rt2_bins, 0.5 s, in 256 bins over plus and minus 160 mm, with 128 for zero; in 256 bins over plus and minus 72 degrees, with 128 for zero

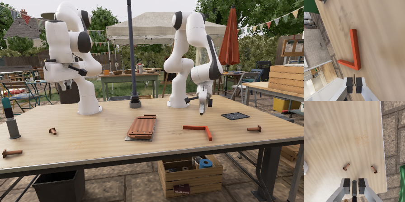R 519 -329 271, 0 0 -100, 96 -28 0, 15. L 488 359 85, 56 -35 -75, -66 36 -66, 6. Camera 1301 -38 380, -96 13 -25, 14 99 -3

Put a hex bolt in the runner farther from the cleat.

0 128 128 128 128 128 128 208 117 79 130 150 123 70 255
